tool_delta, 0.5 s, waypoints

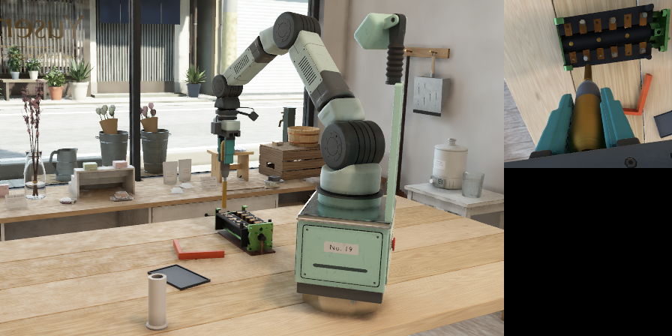R -69 366 1967, 0 100 0, 49 0 -87, 30. Camera 623, 1 20 98, 100 -3 0

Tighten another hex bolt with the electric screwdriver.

R500500502500500500490
